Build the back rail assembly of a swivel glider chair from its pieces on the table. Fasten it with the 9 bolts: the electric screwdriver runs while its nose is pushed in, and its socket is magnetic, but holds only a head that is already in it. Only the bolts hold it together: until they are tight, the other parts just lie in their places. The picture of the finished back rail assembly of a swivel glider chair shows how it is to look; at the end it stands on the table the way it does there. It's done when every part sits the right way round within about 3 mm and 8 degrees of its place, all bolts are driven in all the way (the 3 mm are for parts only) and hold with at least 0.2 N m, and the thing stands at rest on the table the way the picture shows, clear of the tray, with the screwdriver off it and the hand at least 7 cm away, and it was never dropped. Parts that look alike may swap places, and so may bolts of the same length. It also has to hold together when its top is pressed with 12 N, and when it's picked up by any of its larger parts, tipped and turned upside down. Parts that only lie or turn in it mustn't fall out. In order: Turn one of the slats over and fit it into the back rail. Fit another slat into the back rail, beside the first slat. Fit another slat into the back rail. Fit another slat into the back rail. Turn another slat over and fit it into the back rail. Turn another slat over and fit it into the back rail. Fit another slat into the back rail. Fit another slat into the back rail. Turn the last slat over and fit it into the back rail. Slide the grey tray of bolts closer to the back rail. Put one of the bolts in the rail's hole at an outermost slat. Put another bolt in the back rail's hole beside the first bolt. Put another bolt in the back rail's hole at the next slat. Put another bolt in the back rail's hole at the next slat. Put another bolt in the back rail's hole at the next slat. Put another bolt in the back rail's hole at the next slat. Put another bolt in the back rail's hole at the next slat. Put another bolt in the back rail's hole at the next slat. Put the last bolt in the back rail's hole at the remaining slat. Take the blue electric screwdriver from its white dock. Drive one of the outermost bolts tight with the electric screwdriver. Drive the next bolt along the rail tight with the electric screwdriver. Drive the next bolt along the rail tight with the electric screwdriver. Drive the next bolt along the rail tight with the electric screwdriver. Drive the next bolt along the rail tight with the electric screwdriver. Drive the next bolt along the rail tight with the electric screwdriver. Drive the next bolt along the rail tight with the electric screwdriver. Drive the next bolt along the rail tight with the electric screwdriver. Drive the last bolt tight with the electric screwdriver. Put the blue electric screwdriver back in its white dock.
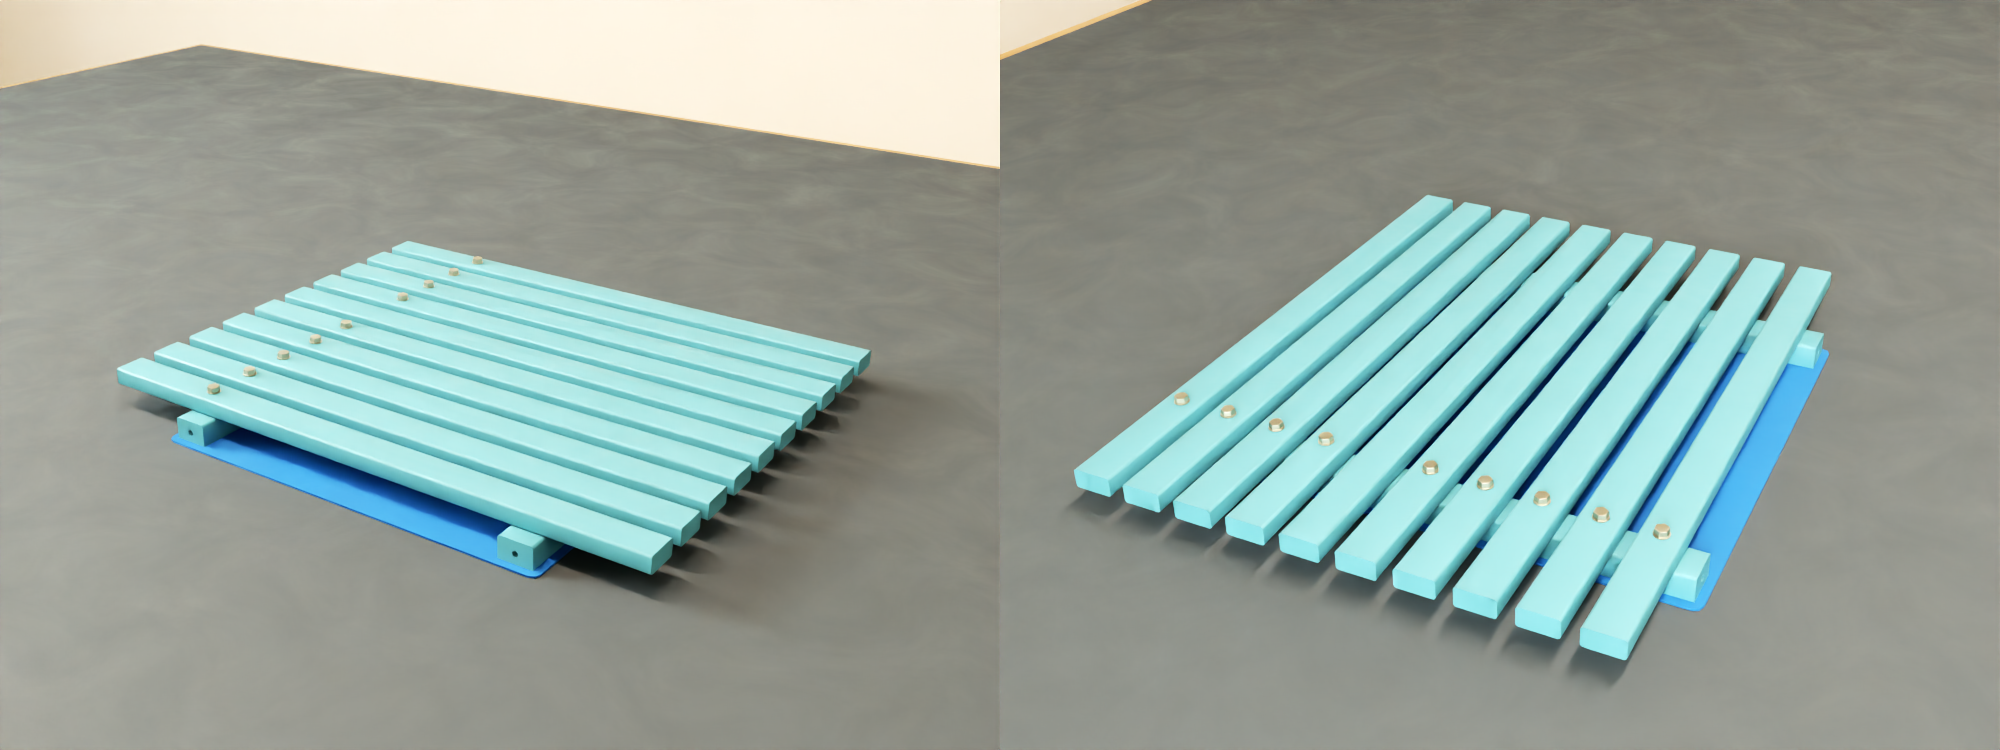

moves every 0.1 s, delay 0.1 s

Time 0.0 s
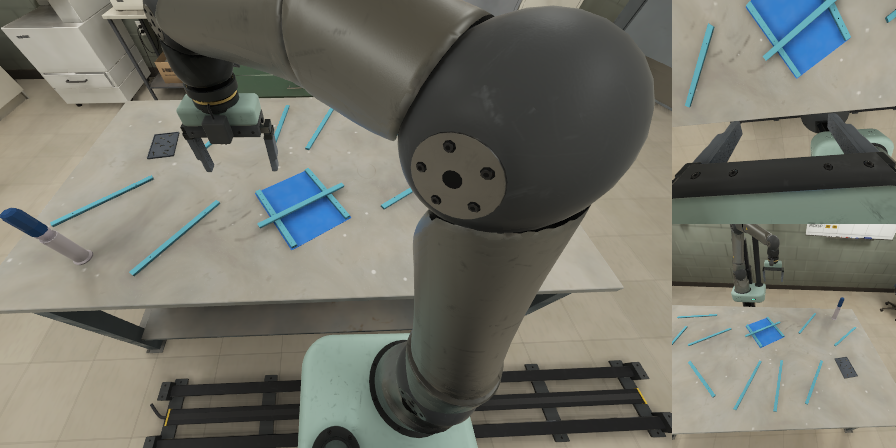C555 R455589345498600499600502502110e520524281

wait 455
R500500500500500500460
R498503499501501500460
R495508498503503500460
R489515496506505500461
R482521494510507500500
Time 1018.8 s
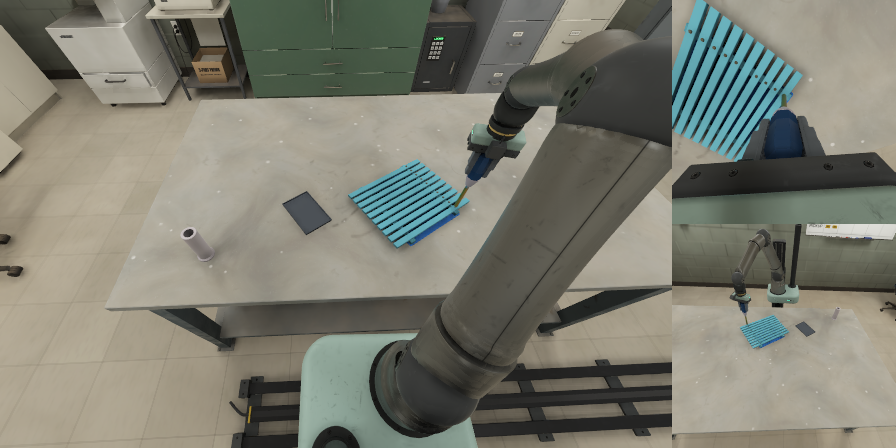C555 R593629383498600500596502472033e562535305

hold
hold
hold
hold
hold
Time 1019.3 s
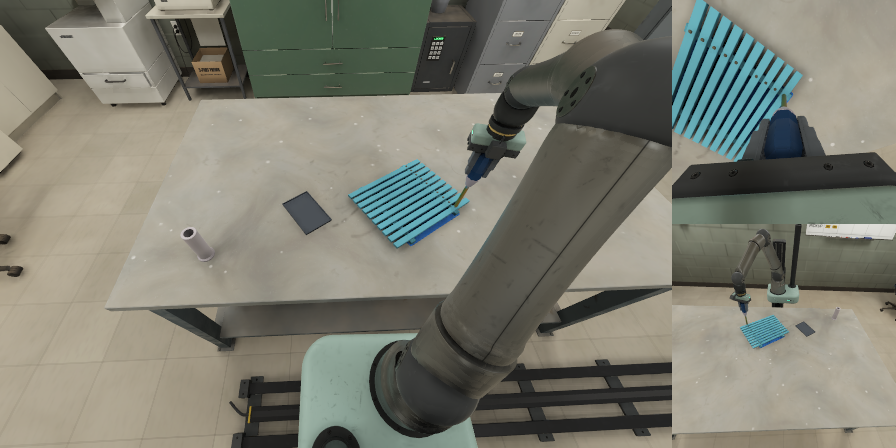C555 R593629383498600500596502472033e562535305

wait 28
R500503500
R500504500
R499505500
R499506500
R500506500
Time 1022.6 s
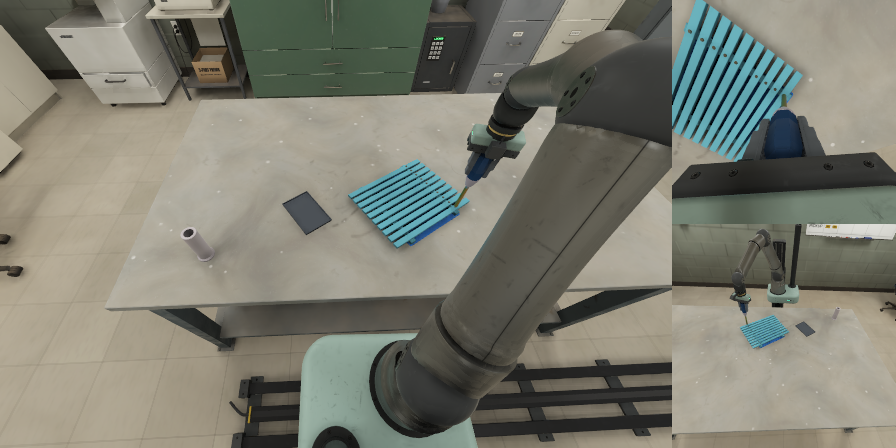C555 R593629383498600500596502472033e562535305

hold
hold
hold
hold
hold
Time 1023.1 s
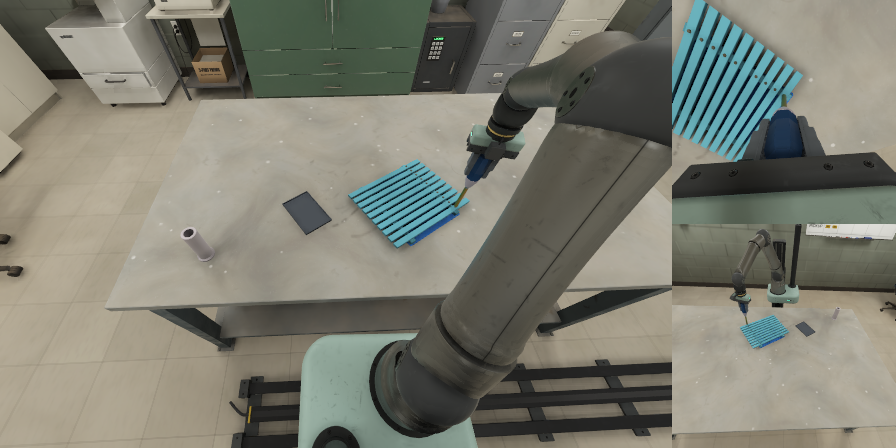C555 R593630383498600500596502472033e562535305

R500505500
hold
hold
hold
hold
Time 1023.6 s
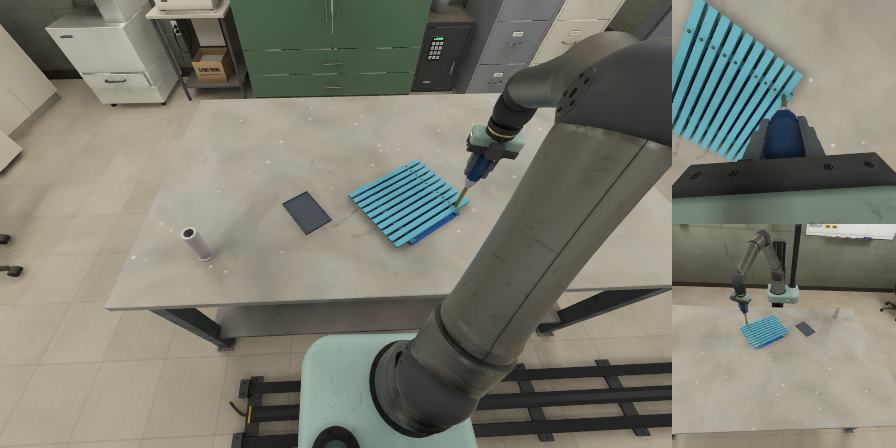C555 R593630383498600500596502472033e562535305

hold
R500505500
hold
hold
hold
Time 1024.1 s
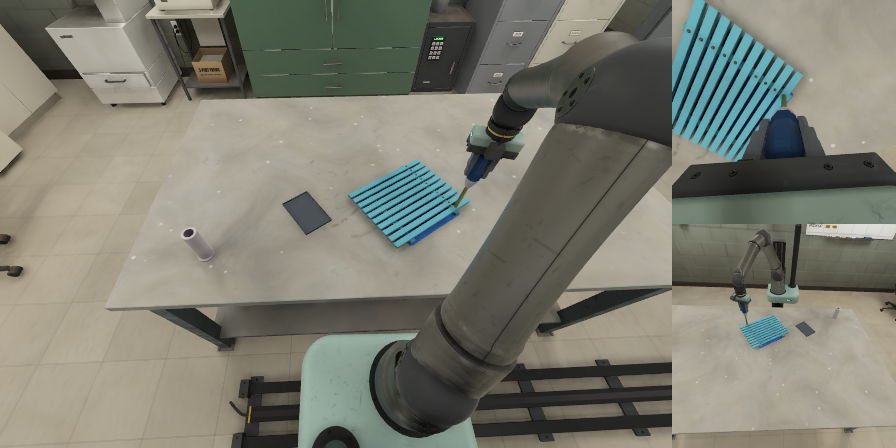C555 R593630383498600500596502472033e562535305

hold
R500505500
hold
hold
hold
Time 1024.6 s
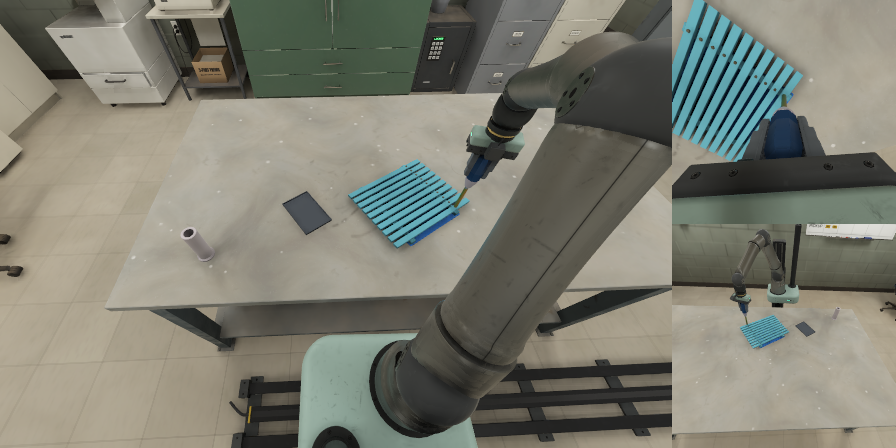C555 R593630383498600500596502472033e563535305

R499505500
hold
hold
R500505500
hold
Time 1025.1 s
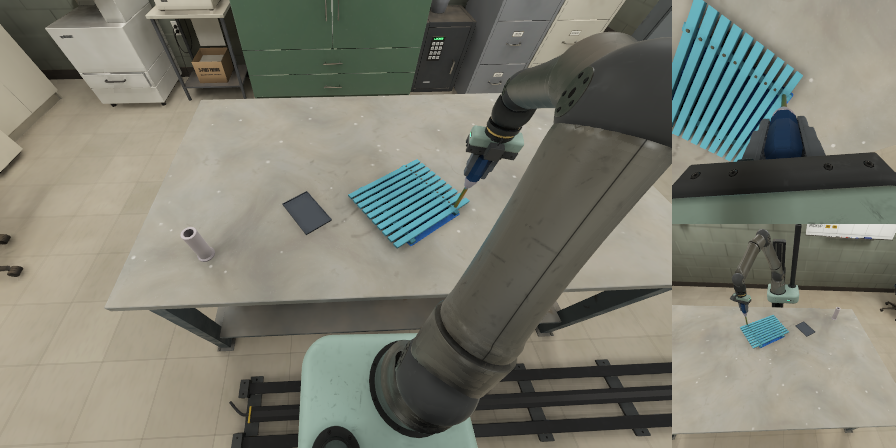C555 R593631383499600500596501472033e562535305

hold
hold
hold
hold
hold
